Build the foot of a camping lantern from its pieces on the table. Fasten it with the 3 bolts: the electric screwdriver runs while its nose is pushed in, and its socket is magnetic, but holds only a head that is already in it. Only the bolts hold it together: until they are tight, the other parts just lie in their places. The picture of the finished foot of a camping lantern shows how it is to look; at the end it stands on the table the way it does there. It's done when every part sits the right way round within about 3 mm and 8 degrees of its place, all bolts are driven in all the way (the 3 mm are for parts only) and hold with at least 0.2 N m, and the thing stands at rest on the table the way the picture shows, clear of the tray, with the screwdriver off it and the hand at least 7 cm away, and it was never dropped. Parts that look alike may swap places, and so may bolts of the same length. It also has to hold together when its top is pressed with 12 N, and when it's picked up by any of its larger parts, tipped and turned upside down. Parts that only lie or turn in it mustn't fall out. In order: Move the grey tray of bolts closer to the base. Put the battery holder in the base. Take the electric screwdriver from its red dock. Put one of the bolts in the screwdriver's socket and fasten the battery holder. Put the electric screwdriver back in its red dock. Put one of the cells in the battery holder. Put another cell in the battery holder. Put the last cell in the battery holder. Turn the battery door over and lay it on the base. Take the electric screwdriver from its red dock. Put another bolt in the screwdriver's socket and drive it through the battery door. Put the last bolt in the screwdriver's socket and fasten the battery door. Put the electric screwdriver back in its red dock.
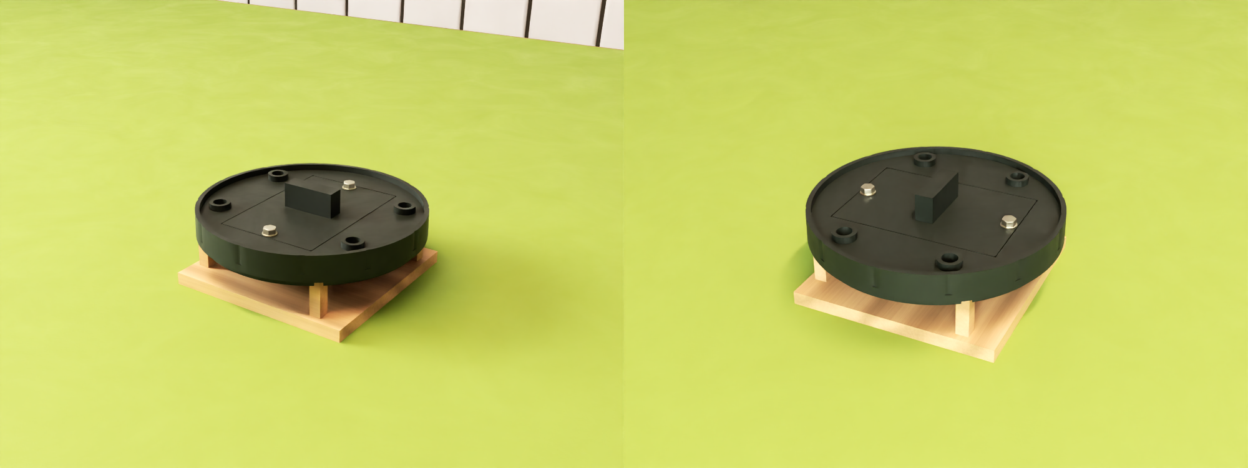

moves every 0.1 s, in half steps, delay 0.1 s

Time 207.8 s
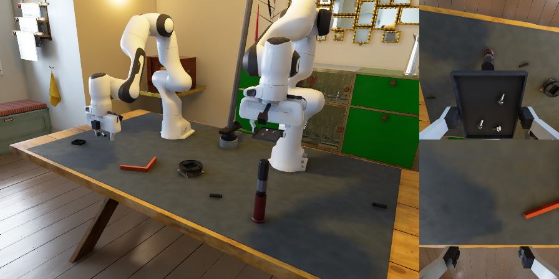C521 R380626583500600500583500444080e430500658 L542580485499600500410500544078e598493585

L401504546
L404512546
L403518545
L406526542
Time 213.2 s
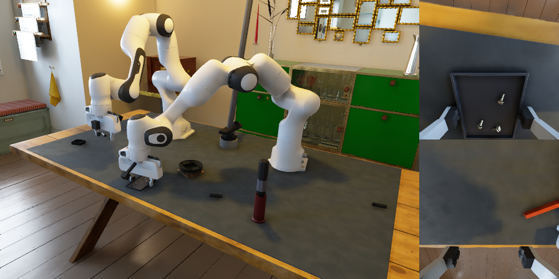C521 R380626583500600500583500444080e430500658 L431657534499600500410499545080e529543555

hold
hold
hold
hold
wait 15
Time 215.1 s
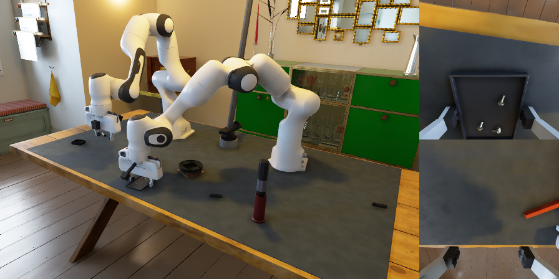C521 R380626583500600500583500444080e430500658 L431658534500600500411500545080e529543555

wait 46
R500500500500500500496
R494502509500492500500 L500496500
R484506520500482500487 L500488500
R466508540500464500500 L499476498
R450512560500444500488 L500466500
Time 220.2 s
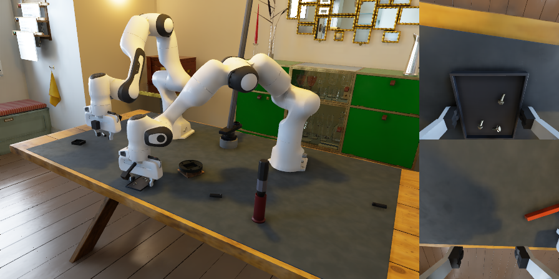C521 R377627587500600501590500457064e429500659 L431656534499600500411500545080e530542555

R439514576500430500500 L500446500
R435516581500424500488 L500424500500500500490
R433518582500424500500 L522418505
R436522585500424500488 L558436518500500500484
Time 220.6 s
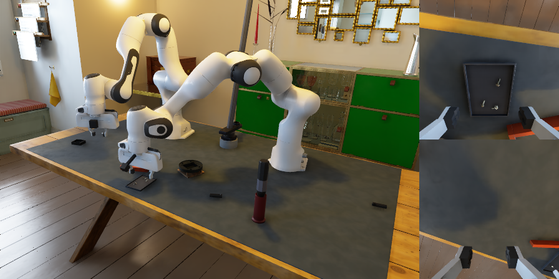C521 R363630604501600500599499510040e425500662 L433642535499600500410499545070e535532557

R436522585500424500500 L588458523
R435520584501426502488 L599468523502500499490
R435518581501426502500 L602472519
R435516581500426500491 L600476520502500499492
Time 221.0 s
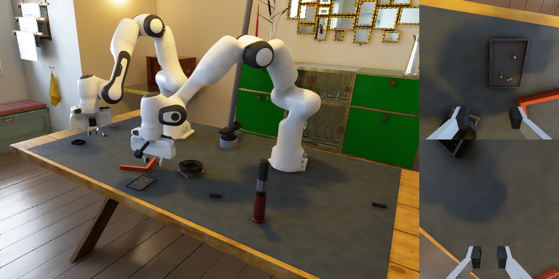C521 R350634621500600500579500562016e418501665 L452634539498600500410498545050e547516560

R437520580500426500500 L593480520
R440524581500428500495 L583484519
R449532565501440502500 L564488516
R464542544499458503500 L544490510
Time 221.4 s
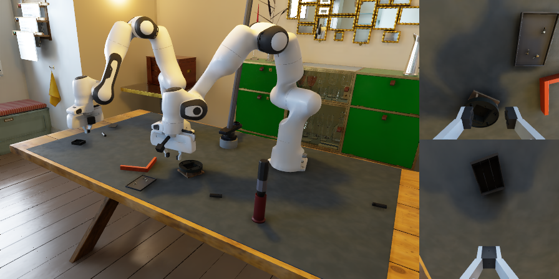C521 R338638636501600500542499591000e409505669 L468630543498600500410498545042e559506565

R481546522500476500500 L524494504
R490538511500492500500 L508498502501500497503
R498522501
hold
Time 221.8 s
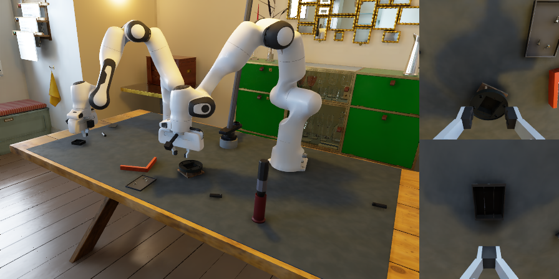C521 R334647641501600500527500596000e402509669 L473629544499600500410499545042e561505566

R500500500 L500500500500500500495
hold
hold
hold
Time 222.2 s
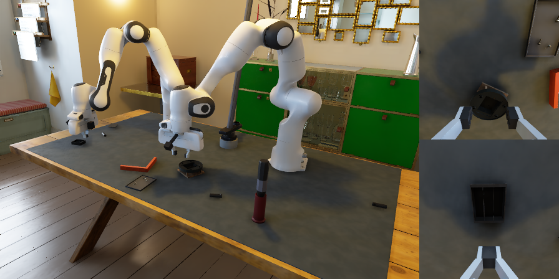C521 R334647641500600500528500596000e402509669 L473629544499600500410499545040e561505566

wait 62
R494502502
R479506508500498500500
R463512516500498500514
R447518524500498500507
